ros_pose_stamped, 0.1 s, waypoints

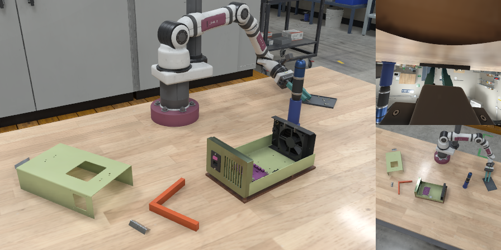R 126 503 18, 91 11 -40, -12 99 0, 17. Camera 1120 -579 583, -78 44 -44, 49 87 0
pose: {position: {x: 0.1262, y: 0.5030, z: 0.0181}, orientation: {x: -0.051, y: 0.835, z: 0.033, w: 0.547}}
gripper: {position: 0.0172}

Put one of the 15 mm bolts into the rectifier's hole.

pose: {position: {x: 0.1257, y: 0.5017, z: 0.0150}, orientation: {x: -0.058, y: 0.835, z: 0.037, w: 0.547}}
